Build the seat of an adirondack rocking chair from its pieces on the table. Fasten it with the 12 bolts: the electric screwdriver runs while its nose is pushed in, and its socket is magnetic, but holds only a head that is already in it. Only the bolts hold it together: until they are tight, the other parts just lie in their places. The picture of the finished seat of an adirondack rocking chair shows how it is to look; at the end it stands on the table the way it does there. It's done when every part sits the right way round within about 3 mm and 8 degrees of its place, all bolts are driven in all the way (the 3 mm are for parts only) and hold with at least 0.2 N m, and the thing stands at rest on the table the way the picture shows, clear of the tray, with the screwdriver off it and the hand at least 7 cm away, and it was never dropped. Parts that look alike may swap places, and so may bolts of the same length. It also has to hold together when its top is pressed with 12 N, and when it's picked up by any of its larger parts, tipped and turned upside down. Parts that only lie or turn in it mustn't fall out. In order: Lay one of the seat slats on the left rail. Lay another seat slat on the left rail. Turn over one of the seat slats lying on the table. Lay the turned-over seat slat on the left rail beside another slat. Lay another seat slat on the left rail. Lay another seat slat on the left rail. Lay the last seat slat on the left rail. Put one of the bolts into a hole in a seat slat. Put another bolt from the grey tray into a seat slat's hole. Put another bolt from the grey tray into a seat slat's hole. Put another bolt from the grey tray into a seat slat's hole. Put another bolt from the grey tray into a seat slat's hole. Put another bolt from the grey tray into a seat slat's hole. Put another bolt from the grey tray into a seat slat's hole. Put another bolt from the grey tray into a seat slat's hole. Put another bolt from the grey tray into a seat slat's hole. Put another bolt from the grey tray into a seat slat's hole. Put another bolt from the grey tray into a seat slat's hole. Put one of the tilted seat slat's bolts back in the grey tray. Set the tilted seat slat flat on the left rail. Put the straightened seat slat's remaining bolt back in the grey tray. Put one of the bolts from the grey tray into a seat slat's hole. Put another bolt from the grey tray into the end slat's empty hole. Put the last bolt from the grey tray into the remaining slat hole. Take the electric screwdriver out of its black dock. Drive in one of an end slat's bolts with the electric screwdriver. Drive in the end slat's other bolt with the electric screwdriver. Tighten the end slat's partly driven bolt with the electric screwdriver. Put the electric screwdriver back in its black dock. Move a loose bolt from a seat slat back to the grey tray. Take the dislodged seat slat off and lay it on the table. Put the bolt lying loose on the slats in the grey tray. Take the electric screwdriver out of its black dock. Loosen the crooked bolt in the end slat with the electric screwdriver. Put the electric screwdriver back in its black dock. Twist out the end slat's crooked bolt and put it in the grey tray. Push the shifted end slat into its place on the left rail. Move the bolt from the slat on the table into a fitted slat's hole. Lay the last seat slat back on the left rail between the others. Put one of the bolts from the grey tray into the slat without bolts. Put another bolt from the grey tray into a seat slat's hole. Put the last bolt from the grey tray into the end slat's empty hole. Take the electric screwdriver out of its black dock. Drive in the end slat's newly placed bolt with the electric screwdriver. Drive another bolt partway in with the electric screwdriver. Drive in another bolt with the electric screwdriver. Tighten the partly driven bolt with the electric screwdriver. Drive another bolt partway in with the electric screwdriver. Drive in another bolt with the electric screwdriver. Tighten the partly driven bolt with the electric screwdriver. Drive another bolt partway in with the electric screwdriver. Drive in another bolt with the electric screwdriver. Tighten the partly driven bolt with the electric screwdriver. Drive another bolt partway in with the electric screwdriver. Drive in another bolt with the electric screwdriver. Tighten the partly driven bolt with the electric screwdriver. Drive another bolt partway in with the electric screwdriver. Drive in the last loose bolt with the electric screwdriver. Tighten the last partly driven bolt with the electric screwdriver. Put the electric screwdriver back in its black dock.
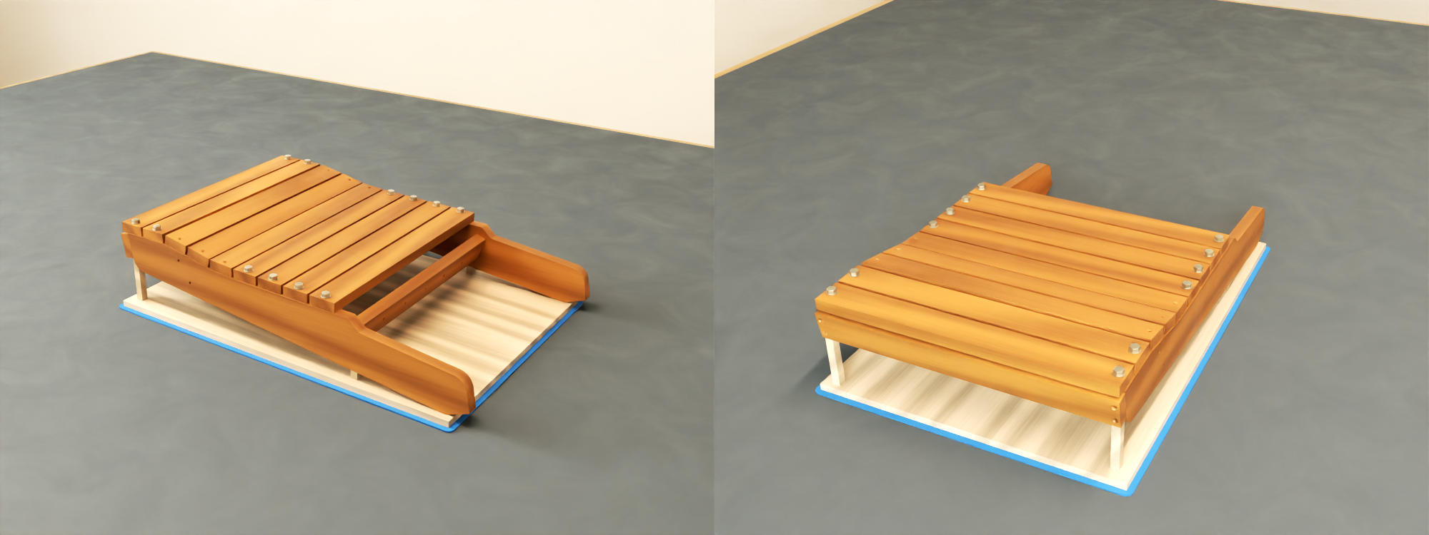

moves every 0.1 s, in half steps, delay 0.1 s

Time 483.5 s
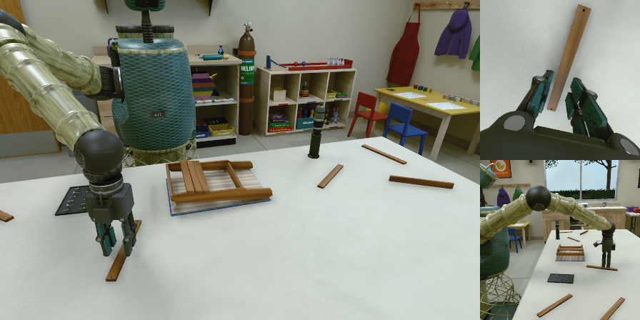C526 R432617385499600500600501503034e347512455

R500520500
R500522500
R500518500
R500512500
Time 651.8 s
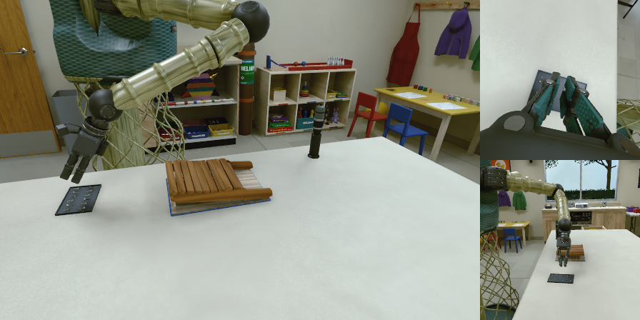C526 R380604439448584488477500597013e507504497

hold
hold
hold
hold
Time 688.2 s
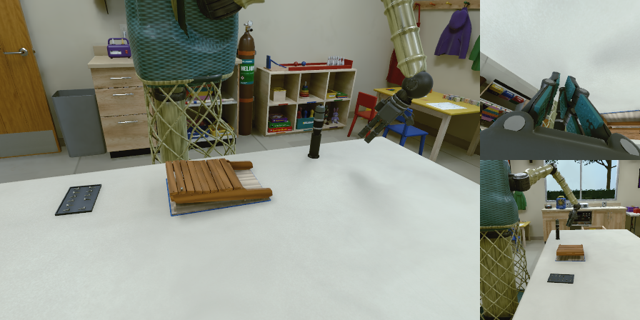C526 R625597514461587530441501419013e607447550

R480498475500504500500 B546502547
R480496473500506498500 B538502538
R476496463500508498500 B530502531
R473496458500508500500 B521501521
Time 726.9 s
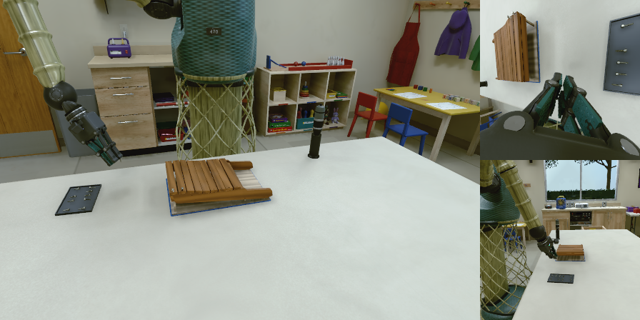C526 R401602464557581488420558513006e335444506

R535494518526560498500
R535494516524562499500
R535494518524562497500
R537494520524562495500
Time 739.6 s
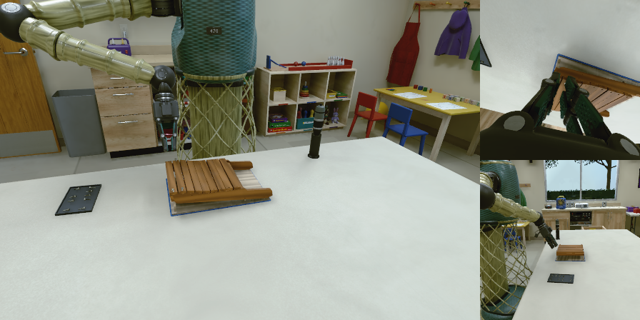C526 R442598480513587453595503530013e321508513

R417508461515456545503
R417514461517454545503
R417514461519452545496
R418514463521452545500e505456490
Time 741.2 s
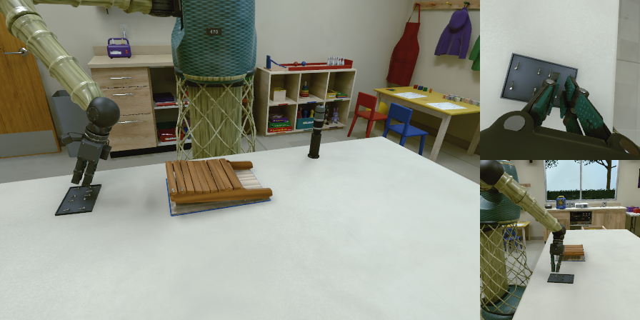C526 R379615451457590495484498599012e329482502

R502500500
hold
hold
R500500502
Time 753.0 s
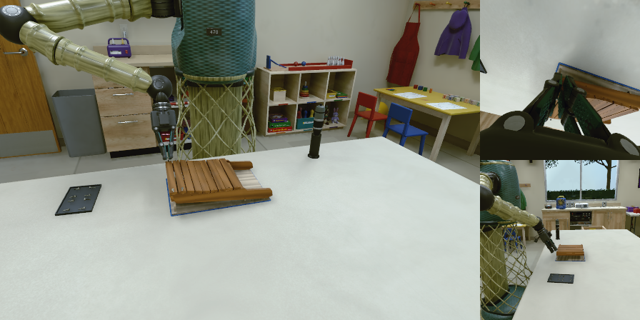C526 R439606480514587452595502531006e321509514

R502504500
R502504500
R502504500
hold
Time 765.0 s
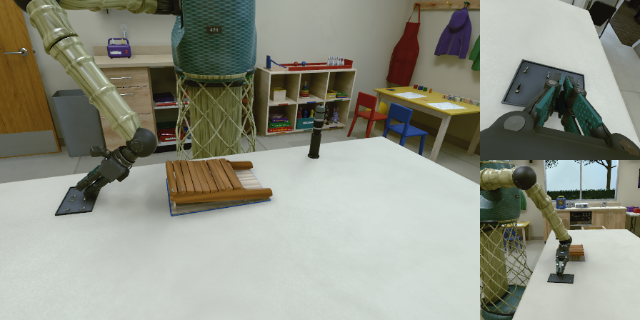C526 R384619446422561490485498599006e362487481

R546434525479508485500
R568446538466516474500
R583466547458522463500e455492523
R591482552455526457500
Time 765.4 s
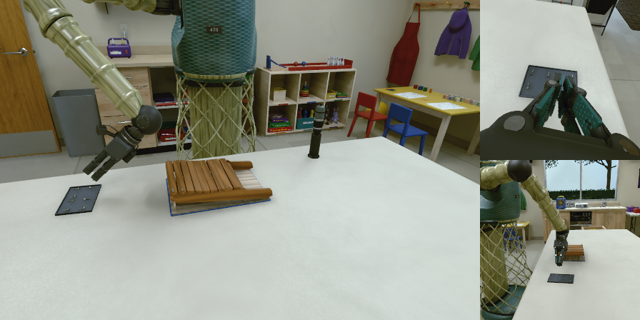C526 R393606451429568484492515599006e356478484

R593490552455528455500
R594494554459530452500e465532520
R595488552463532450500
R592488554467534448500
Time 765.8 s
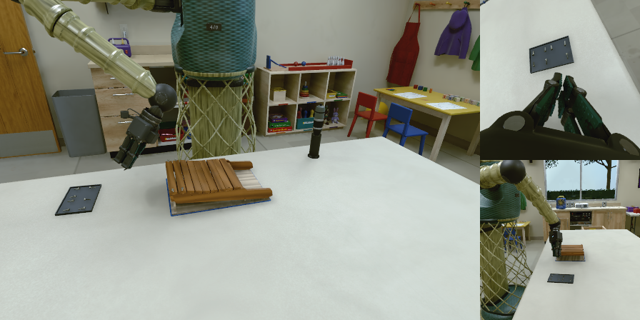C526 R413602462449581472522544587006e348481488

R594486554471534448500e473546518
R596490554475534445500
R595490552477534445500
R598486554480536443500
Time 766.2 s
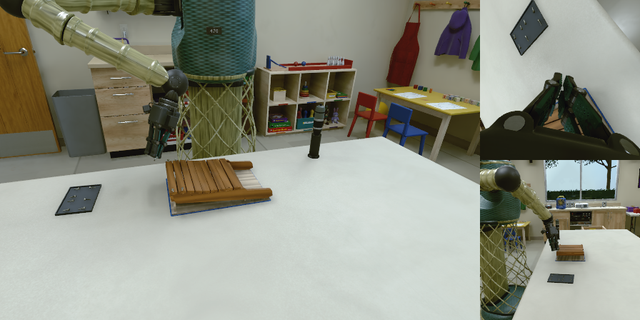C526 R433600474474589462559546567006e343491492

R598490556484536441500e489572519
R596492556488536439500
R589500553490532442500
R575526543495524456500
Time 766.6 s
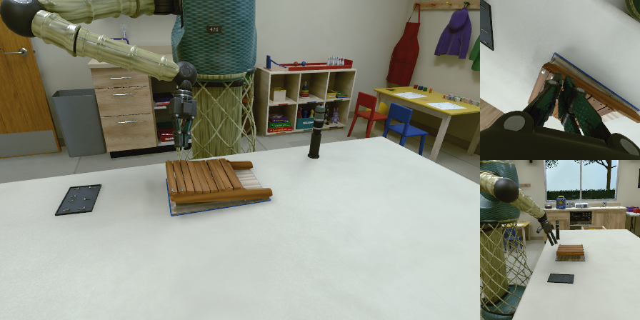C526 R451597484496590456586525545006e341504494

R556546533498514472500
R531550516499506486500
R510542507
R500524502
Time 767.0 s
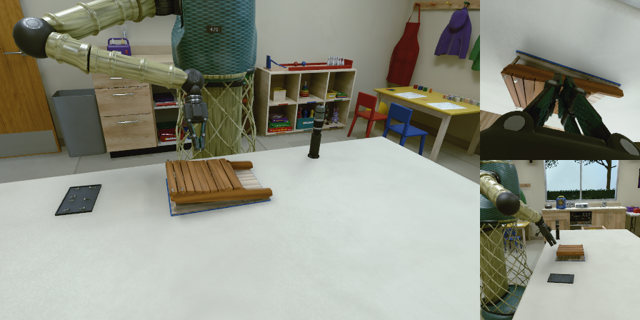C526 R466604492514587452595501530006e345518496

R500508500
hold
hold
hold
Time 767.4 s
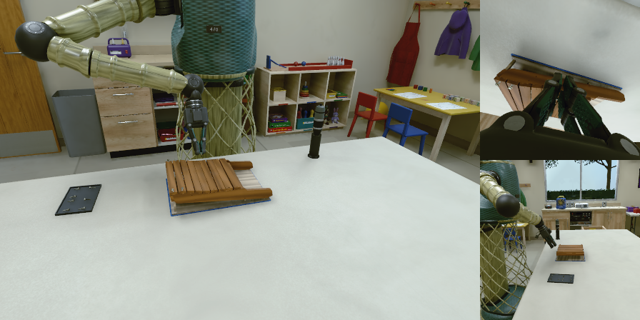C526 R466607492514587452595501530006e345520496

hold
hold
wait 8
R502500496
R503502490
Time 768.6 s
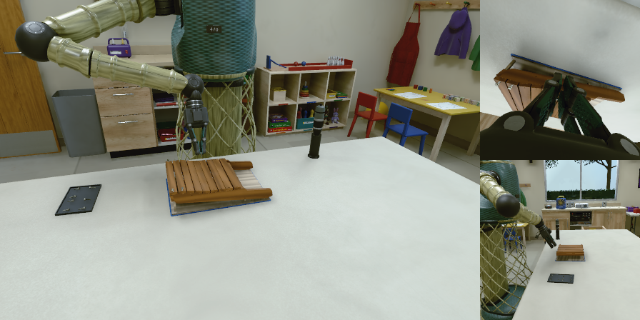C526 R466607492514587452595501530006e345520496

R505502486
R505502486
R505502488
R503502492
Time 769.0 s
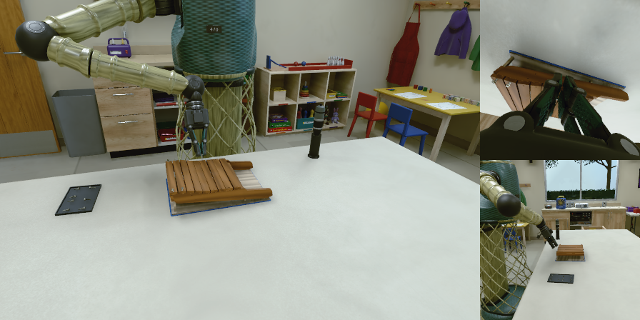C526 R466607489514587452595501530006e346519496

R502502494
hold
hold
R500500500
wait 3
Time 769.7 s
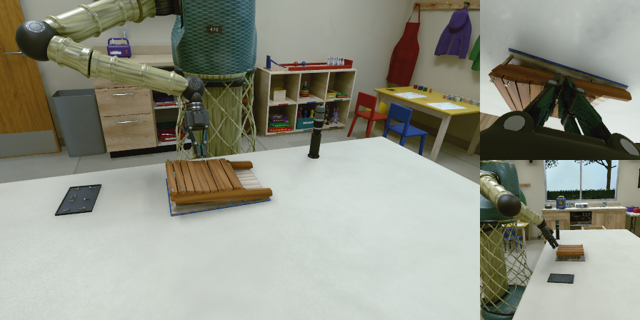C526 R467608488514587452595501530006e346519495

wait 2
R502502500
R502504500
R500504500
R500502500
R500504502
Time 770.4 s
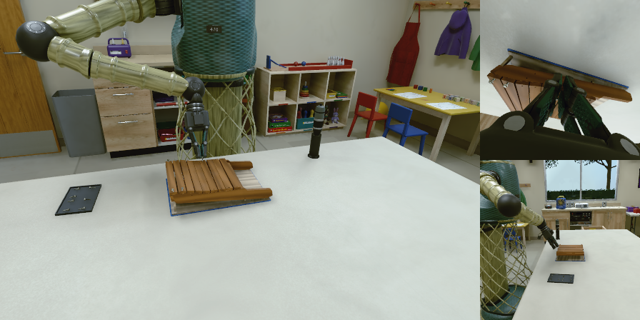C526 R467609488514587452595501530006e346520495

R502504502
R502504500e502510502
R502504500
R502504500
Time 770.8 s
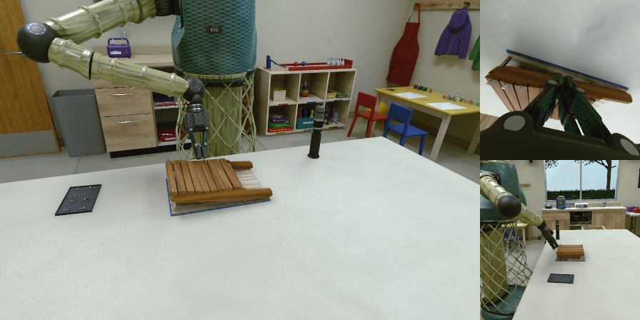C526 R467610488514587452595501530006e346521495

R502502500
R502504502
R500504502
hold
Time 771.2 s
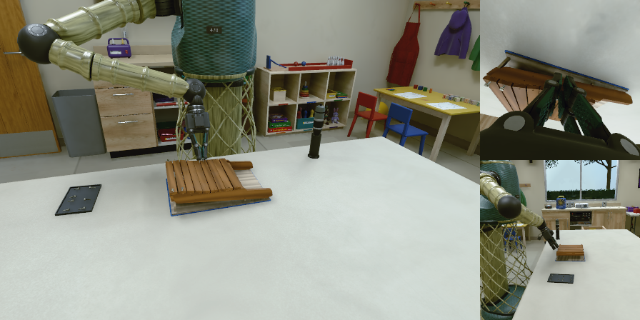C526 R467610488514587452595501530006e347522496

R500502500
hold
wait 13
R500500500500500502514
R500498500500500502507
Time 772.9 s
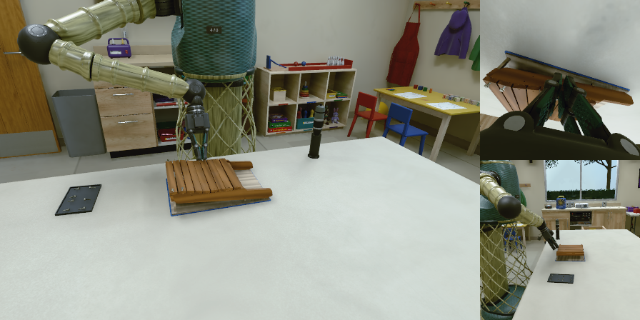C526 R467611488514586452595501530006e347522496

hold
hold
hold
R502500500
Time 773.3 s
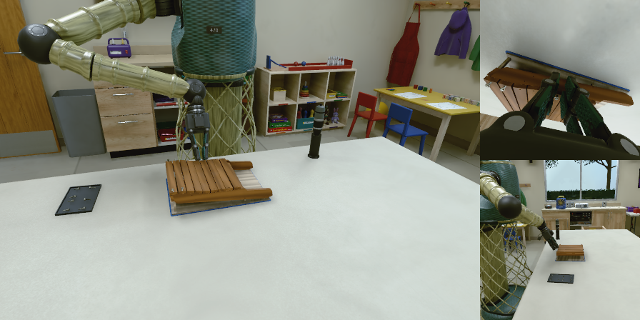C526 R467611488514587452595501530013e347522495

hold
hold
hold
hold
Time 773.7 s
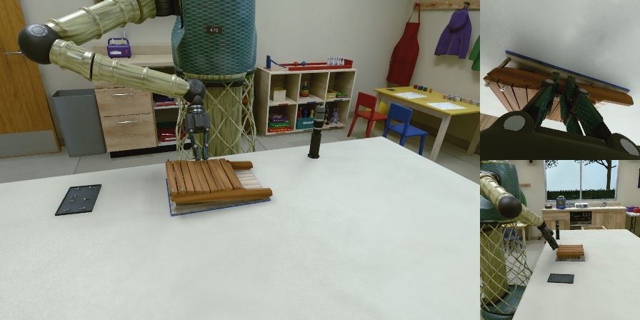C526 R467611488514587452595502530013e347522495

hold
hold
hold
hold
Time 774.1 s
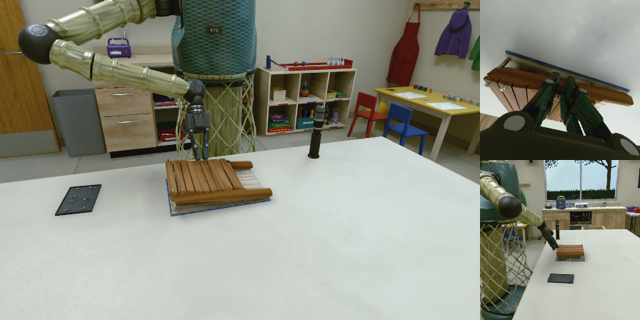C526 R467611488514587452595501530013e347522495

hold
hold
hold
hold
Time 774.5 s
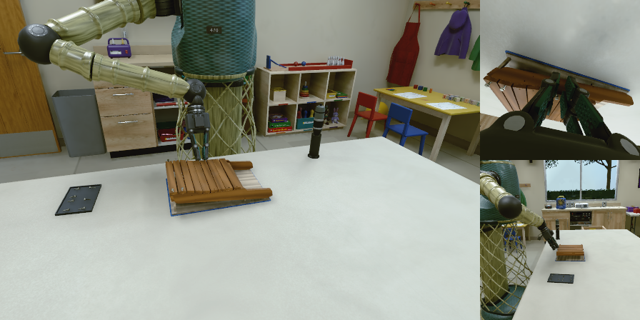C526 R467611488514587452595501530013e347522495

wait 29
R500492500
R500474500
R498454496
R487440491500496502500
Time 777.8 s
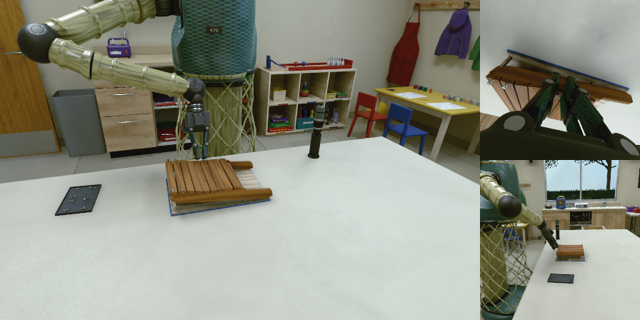C526 R467608488514587452595501530013e347520495

R469440478503490510500
R445456461503480522500
R431474448504472530503e463422510
R422490441506466534503
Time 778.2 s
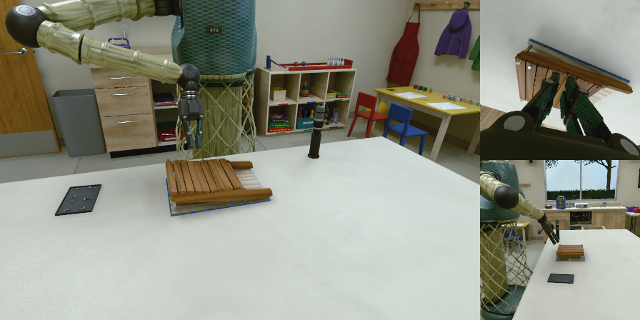C526 R460597483511588454592508537013e341507495

R420498441508464536496
R422500441510464535500
R420500441510464535500e483440509
R420500443512464533500
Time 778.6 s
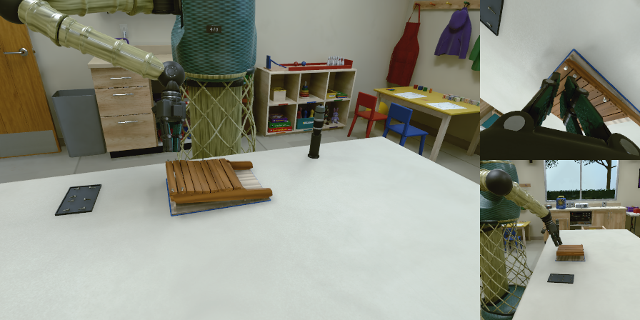C526 R443596471499591460575527561012e335491498

R420500443514464533500
R418500441514462533500e494452504
R418500441516462531500
R418500441518462531500
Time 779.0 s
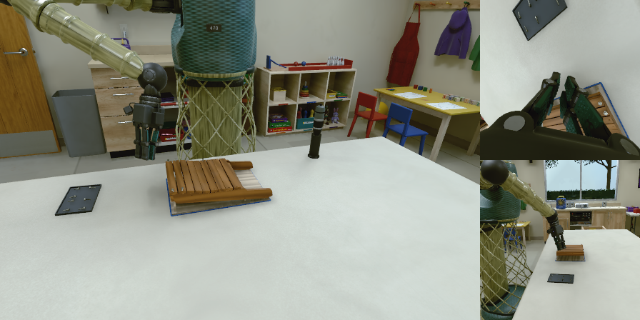C526 R425596458487593466547536581012e332480500

R422500441518462531500e506468498
R424498441520462529500
R422502441522464529500
R420500439522464527500
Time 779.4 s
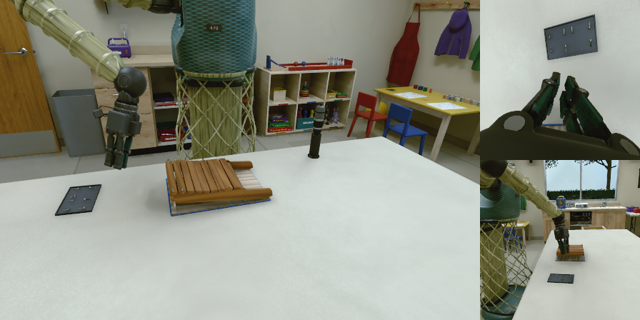C526 R408597445475593474514530594012e332473500

R424512445524462527500e519488487
R429528448526462524500
R439550454523466523500
R460566468519474517500
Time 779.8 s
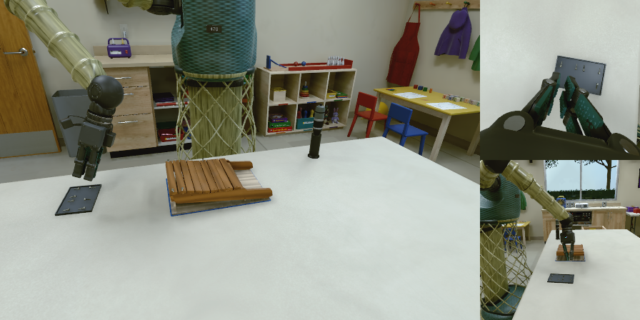C526 R393598434465592481486515598012e337470497

R479570485513484511500
R494556496504492506500
R500538500
hold
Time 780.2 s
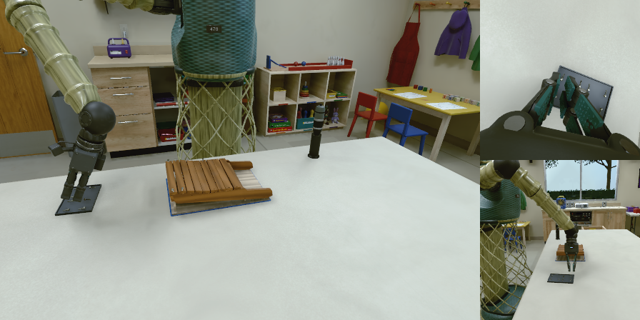C526 R385613428458590487469500595012e344476491

R502504502
hold
hold
hold
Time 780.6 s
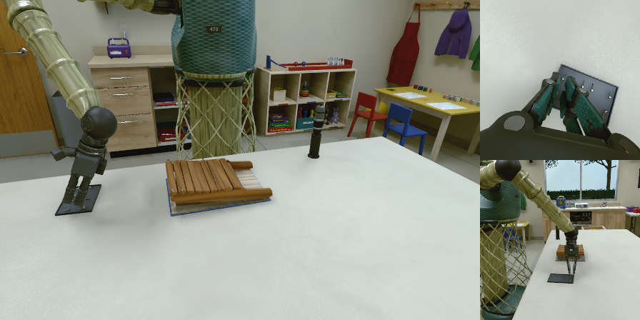C526 R385615428458590486469500595012e345477490

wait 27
R500500502500500504500
R502502504495500516500
R506504506492500527500e544510473
R512506503490500531500
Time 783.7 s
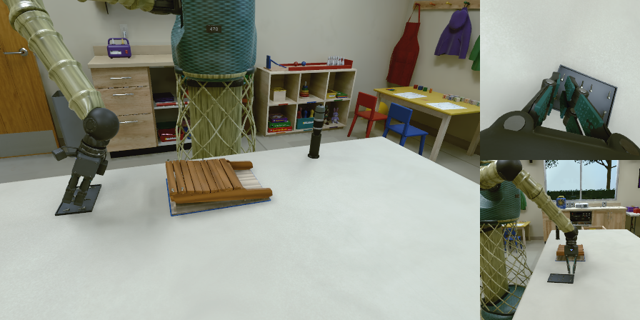C526 R384615428456589486469500595012e347477489

R512506503490500531500
R510506501490500531500
R508508503490500531500
R508506503490500529500
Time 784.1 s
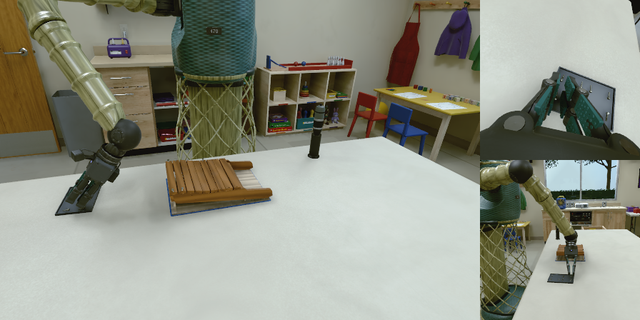C526 R386617429438576480469500595012e360481482

R508504502493500522500
R504504502497500512500
hold
R498502504
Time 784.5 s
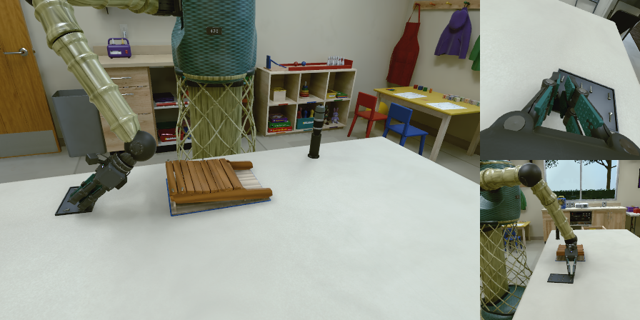C526 R388618429425562476469500595012e370484477

R498500506
R498500508
R498500508
R498500506
